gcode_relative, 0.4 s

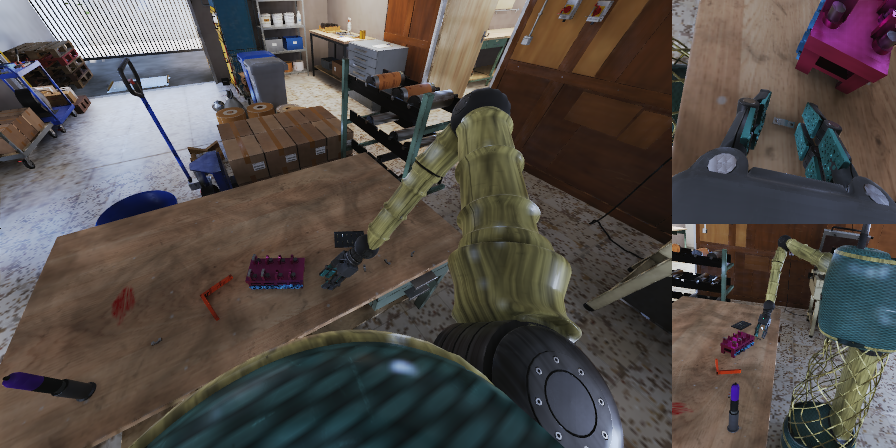R 539 -214 799, 16 61 -77, 96 -27 -1, 44. Base. Head -27 47. Camera 120 -39 1611, 61 -31 -73, -45 -89 0

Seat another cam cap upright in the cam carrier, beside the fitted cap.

G91 G1 X2.2 Y-4.5 Z0.6 A-5.1 B0.9 C-0.2 S44.1
